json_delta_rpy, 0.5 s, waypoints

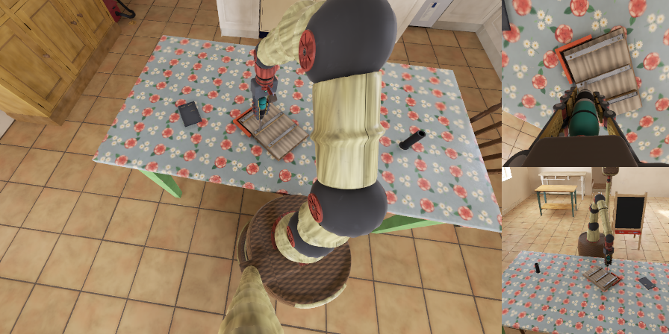R 564 -53 930, 2 1 -100, 9 -100 -1, 34. Base. Camera 34 172 1623, 38 -13 -91, -31 -95 0

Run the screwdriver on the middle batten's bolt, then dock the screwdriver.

{"arm": {"position": {"x": 0.3, "y": 0.4, "z": -0.8}, "grip": 0.01}, "base": {"forward": -0.3, "left": -0.5, "turn_left": 0.0}}
